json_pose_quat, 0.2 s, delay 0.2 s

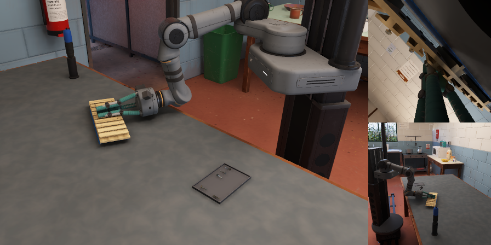R 686 -52 51, 98 18 -7, -7 -2 -100, 13. Base. Camera 588 1051 612, -16 -86 -49, -98 17 1
{"arm": {"position": [0.686, -0.052, 0.051], "rotation": [0.520, -0.564, 0.468, -0.438], "gripper": 0.013}, "base": [0.000, 0.000, 0.000]}

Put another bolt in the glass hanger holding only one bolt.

{"arm": {"position": [0.682, -0.050, 0.068], "rotation": [0.507, -0.583, 0.489, -0.405], "gripper": 0.011}}
